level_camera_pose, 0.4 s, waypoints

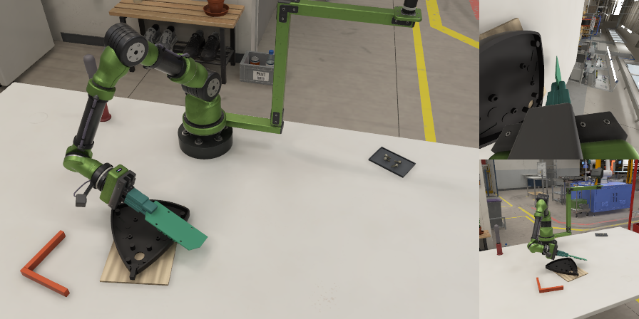R -216 786 696, 83 34 -45, 41 -91 7, 3. Camera 878, 0 67 74, 100 0 0
R446696424583534455541409507003

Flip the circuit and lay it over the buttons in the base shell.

R446704424582535455534407489000
